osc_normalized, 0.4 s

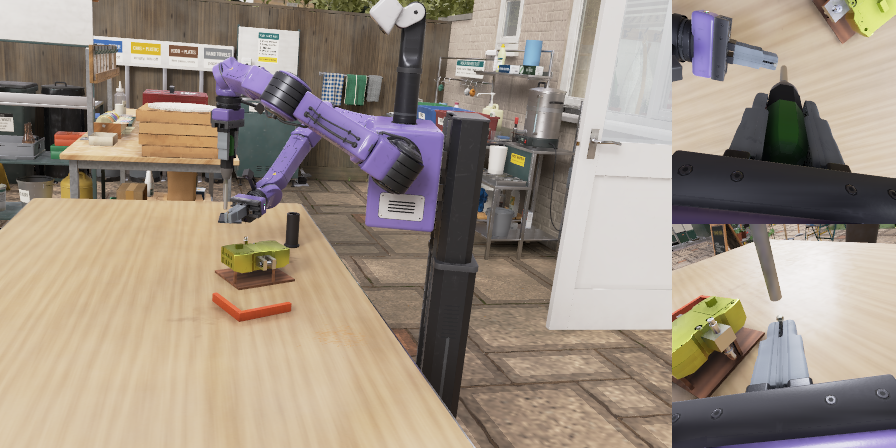R 507 -37 869, 34 93 -16, 94 -35 -1, 2. L 514 -12 1049, 0 0 -100, 26 97 0, 32. Base. Camera 132 1656 1320, 4 -97 -25, -100 -6 7

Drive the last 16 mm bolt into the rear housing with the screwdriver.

[0.000, 0.000, 0.000, 0.000, 0.000, 0.000, 0.94, -0.024, -0.071, -0.023, 0.000, 0.000, 0.000, 0.44, 0.000, 0.000, 0.000]
